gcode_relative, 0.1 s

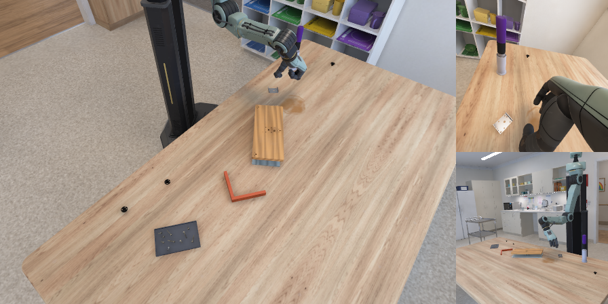R 505 -198 121, -27 12 -96, 85 49 -18, 31, tips 21 21 130, 21 91 132, 8 53 89, -13 48 80. Base. Camera 437 -1346 945, -11 62 -78, 98 18 0

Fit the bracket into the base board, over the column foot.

G91 G1 X-2.2 Y-0.4 Z-3.1 A0.1 B-0.5 C-0.8 S26.9
M100 (thumb) 0.5 3.0 -1.0
M100 (index) 0.5 -2.4 -1.0
